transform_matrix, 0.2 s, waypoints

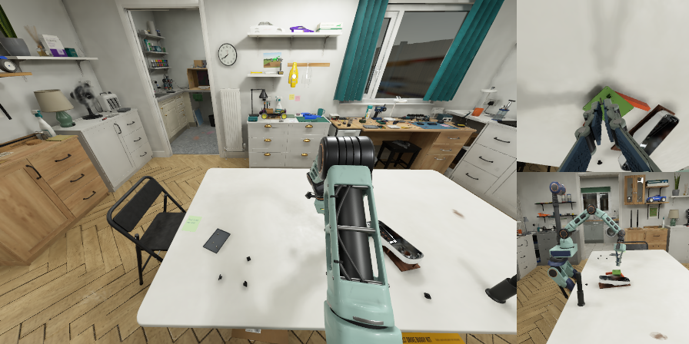R 550 -205 76, -12 -40 -91, 87 -49 10, 6. Base. Head 1 33. Camera 9 136 725, 84 1 -54, 1 -100 0
matrix: 0.486 0.866 -0.120 0.550 0.773 -0.490 -0.402 -0.205 -0.407 0.103 -0.908 0.076; gripper: 0.006
base: 0.000 0.000 0.000
head: 0.015 0.574

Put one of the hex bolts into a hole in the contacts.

matrix: 0.361 0.920 -0.154 0.555 0.764 -0.386 -0.517 -0.253 -0.535 0.069 -0.842 0.074
head: 0.015 0.573
